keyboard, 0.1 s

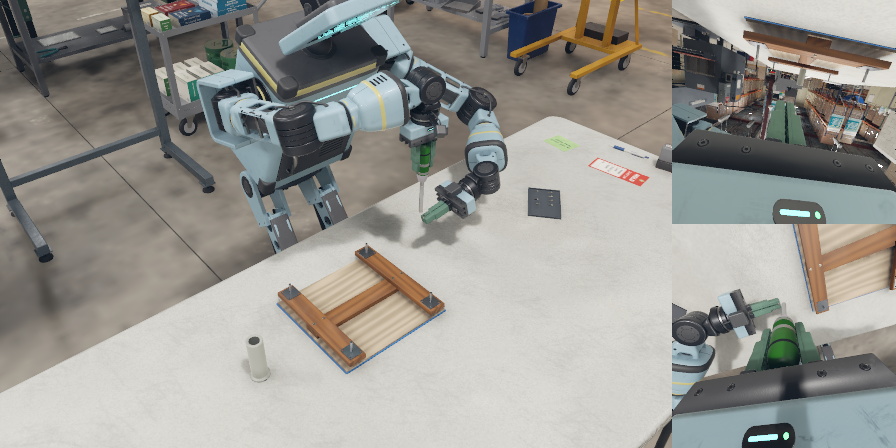R 178 811 1310, 0 100 0, -86 0 -52, 31. L 198 988 1324, -83 25 -50, 51 -2 -86, 2. Base. Camera 1122, -3 60 80, 100 4 0

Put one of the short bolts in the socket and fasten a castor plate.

R> x31 L> a2 r1 s1 x2
